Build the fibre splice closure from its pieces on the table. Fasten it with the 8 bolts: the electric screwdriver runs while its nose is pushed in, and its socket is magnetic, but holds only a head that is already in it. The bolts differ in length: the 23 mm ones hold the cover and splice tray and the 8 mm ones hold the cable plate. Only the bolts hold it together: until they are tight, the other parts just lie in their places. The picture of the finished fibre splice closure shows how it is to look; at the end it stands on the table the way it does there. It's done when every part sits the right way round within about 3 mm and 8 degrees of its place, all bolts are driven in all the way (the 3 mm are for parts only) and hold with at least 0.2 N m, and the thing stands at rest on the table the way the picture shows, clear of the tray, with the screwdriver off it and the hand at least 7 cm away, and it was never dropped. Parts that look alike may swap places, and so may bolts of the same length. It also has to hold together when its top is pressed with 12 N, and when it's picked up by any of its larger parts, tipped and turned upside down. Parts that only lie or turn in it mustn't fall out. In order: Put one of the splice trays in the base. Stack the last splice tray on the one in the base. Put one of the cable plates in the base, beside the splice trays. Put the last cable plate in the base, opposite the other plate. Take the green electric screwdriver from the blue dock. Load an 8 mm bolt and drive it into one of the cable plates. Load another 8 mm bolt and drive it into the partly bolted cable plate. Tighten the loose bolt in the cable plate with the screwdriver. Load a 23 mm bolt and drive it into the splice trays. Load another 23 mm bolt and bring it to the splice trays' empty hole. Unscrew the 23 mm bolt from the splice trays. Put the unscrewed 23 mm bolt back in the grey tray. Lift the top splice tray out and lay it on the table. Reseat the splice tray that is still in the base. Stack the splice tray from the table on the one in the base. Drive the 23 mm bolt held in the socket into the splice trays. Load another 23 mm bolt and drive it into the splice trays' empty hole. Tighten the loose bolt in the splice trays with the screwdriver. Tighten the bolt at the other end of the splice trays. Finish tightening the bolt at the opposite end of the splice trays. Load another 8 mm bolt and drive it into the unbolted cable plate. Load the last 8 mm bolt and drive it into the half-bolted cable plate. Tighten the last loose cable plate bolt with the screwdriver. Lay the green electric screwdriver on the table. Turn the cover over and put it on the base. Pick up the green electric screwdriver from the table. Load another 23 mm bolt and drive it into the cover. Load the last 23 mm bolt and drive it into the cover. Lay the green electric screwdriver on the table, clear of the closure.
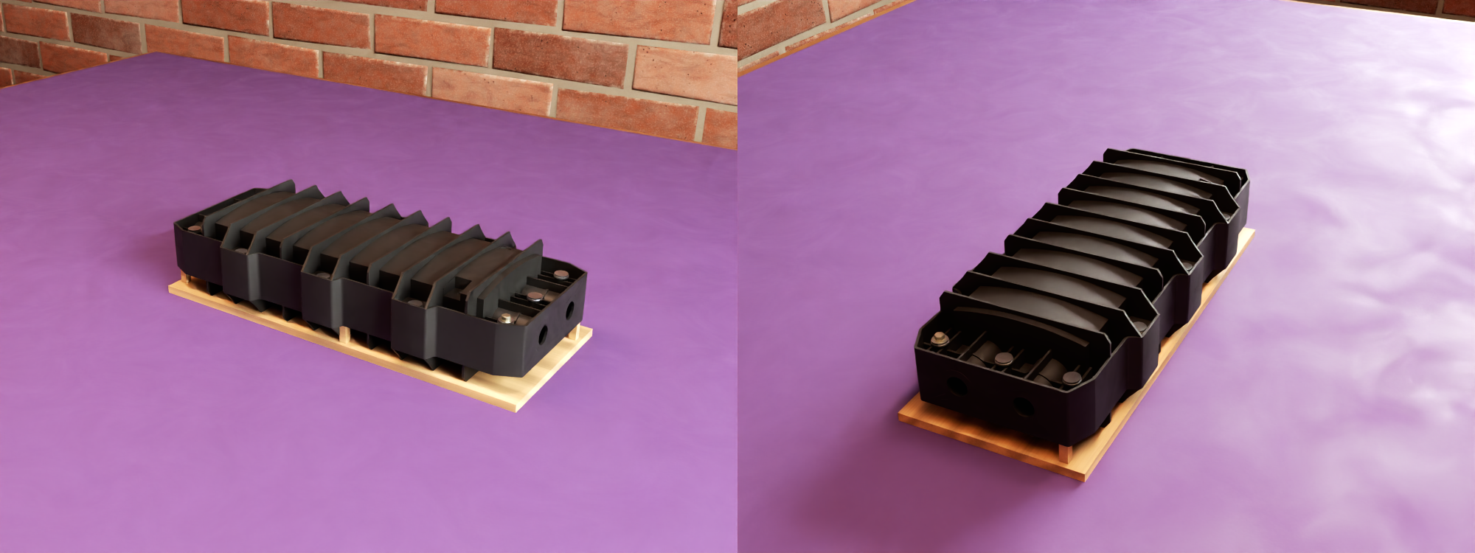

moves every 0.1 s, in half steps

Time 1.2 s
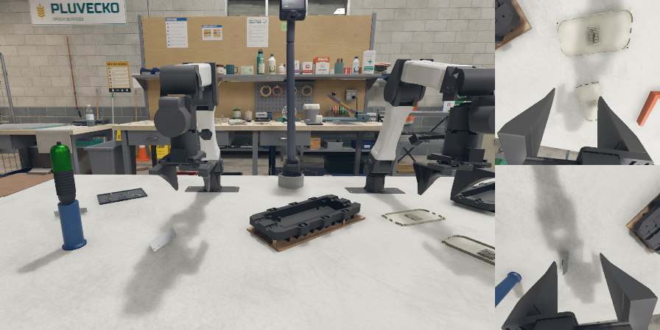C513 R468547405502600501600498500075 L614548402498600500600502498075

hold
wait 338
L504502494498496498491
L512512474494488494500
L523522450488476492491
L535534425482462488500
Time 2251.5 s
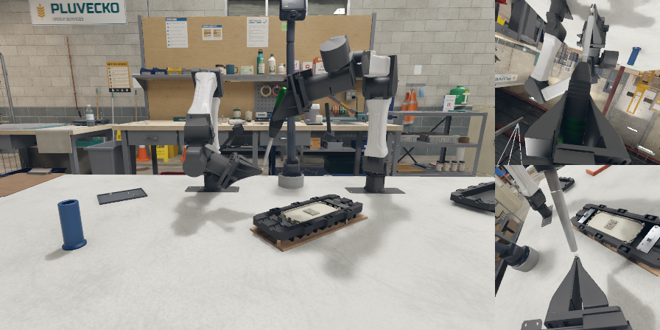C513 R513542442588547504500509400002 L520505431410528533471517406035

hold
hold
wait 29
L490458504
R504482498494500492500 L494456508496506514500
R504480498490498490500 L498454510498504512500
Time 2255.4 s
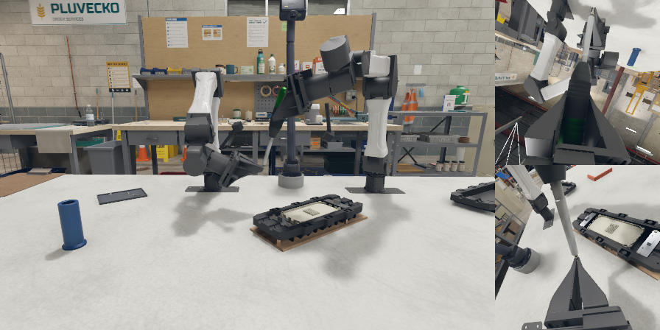C513 R513540442590544504500508400002 L520504431410528533471518406035

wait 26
R502494500494498498500
R500496502494498500500
R498498502492496502500
hold
R498498502494498500500
hold
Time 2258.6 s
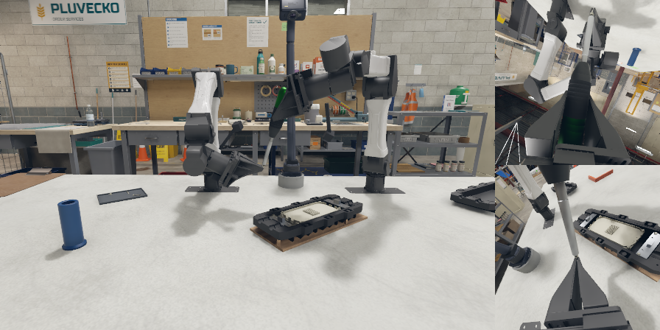C513 R513540442590544503501506400002 L520504431410528533471518406035

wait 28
R500492500498500496500
R500488498498500494500
R502484498498502492500
R502480496498502490500 L498456506
R502476496498502486500 L498462506492506512500
R504470494496502484500 L498470508494504510500
R504462492496502480500 L498480508496504506500
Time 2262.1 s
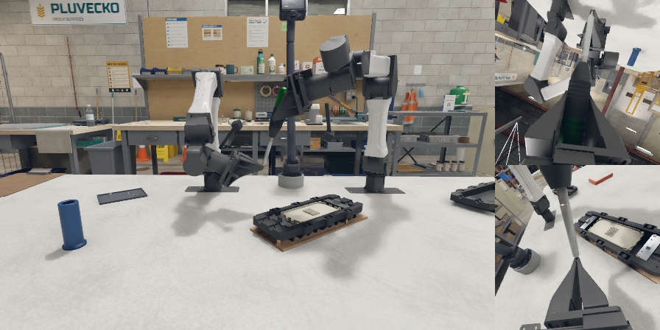C513 R513539442591542503501506400002 L520505431410528533471518406035

R506450490494504476500 L498492508498504504500
R506436486493504468500 L498504508502502500500
R506422482491504460500 L498516508506502494500
R506408480491506454500 L500526510508500492500
R506398480489506448500 L500532510510500488500
R504398480 L500534510
R504408482491506454500 L500528510508500490500
R504440488493504470500 L498510508504502498500
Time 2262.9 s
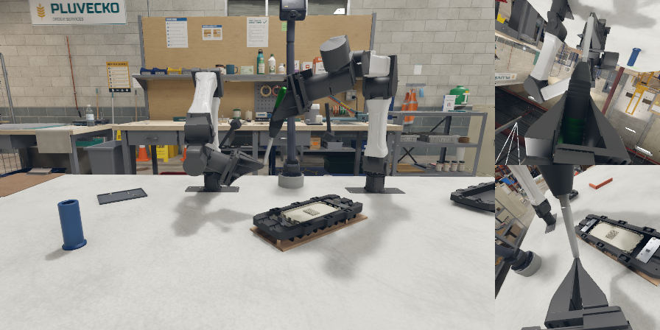C513 R513537442592538502500506400002 L520505431410529533471519406035

R504466492494502484500 L498492506500502504500
R502480494496502490500 L498482506496504506500
R502486496496500494500 L498476506494504508500
R502486494 L496476506
hold
R502484494
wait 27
R502484494498502492514
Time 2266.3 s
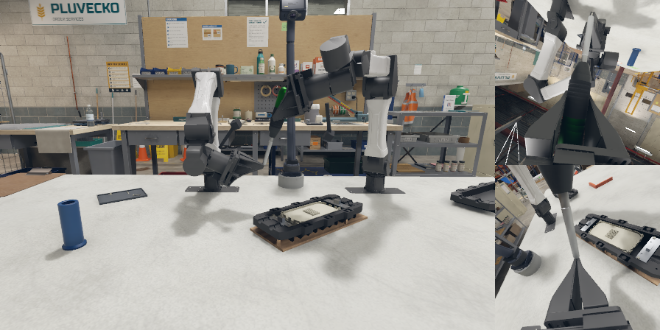C513 R513538442592540503501506400002 L520505431410528533471519406035

R502484494498502492508
hold
L496476506
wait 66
R500492498498500498500 L496472506494506510500
R494502504498496504500 L498460506492506514500
R486510510498494508497 L498454506490506516500
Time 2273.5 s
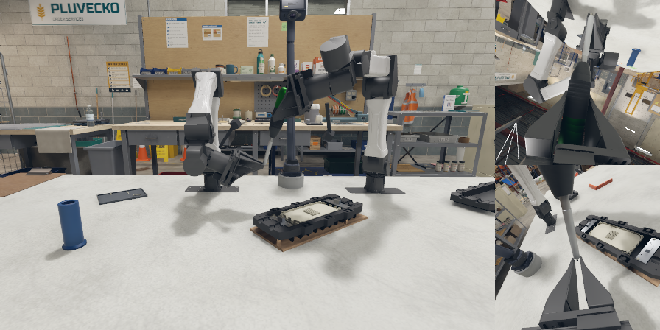C513 R513537442592539502501505400010 L520505431410528533471519406035

R474514514494490510508
R464520511490484516505
R458528503482478520508
R468532487466464525500 L504460502486504512500
R483542466445452531500 L518468500484502508500
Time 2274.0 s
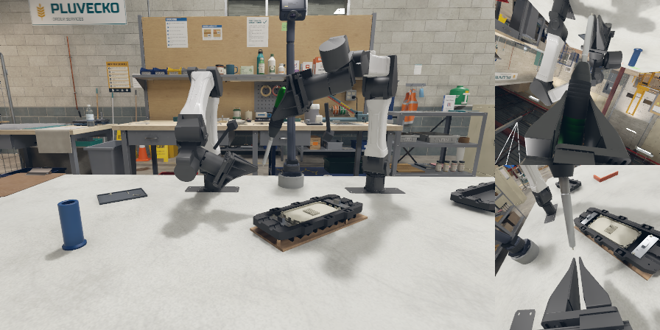C513 R509540441589545505506499400007 L520504431410528533471519406035

R499550444431440537500 L538480495478500504500
R515554428421432541500 L558492485474498500500
R536556417417428541500 L582504473470496495500
R548558407413426538503 L607510468468494491500
R562556401413426534503 L625516472468496487500
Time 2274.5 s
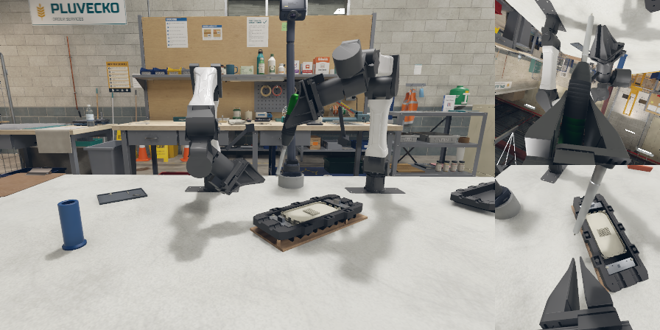C513 R514547428573567514548464420009 L530510425411537527476513404035

R576554397413428532497 L634516482470498485500
R588550398413430530500 L640516497472500485500
R598544398414432526500 L642512513474504486500
R606538400416436522500 L638508522476504488500
R612534400418440519500 L626504526478506492500
